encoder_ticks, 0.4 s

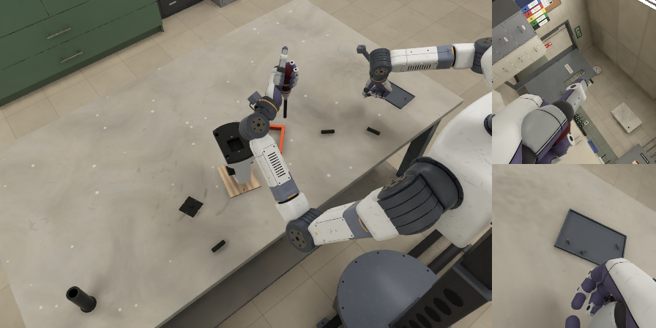R joints 60 46 -77 95 53 -92 147, 553 -269 71, 16 33 -93, -7 -94 -34, 1, tips 17 35 106, 19 58 108, 7 44 74, -10 40 66, -22 39 59. L joints 28 15 -2 101 105 -63 35, 534 85 425, -34 -92 18, -94 31 -15, 0, tips 68 -94 79, 22 -39 76, 5 -35 71, -11 -31 65, -29 -43 73. Torso joints 718. Base. Camera -72 686 1165, 49 -30 -81, -59 -80 -6
2727,2571,1169,3127,2651,1001,3718,1,17,35,106,19,58,108,7,44,74,-10,40,66,-22,39,59,2364,2224,2028,3200,3246,1329,2449,0,68,-94,79,22,-39,76,5,-35,71,-11,-31,65,-29,-43,73,718,0,0,2048

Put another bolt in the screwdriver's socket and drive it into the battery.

2741,2490,1143,2877,2643,893,3808,1,17,35,107,18,58,108,7,44,74,-10,40,65,-21,39,59,2366,2223,2029,3193,3252,1321,2439,0,64,-96,80,22,-39,72,5,-37,65,-11,-33,61,-29,-44,72,718,0,0,2048
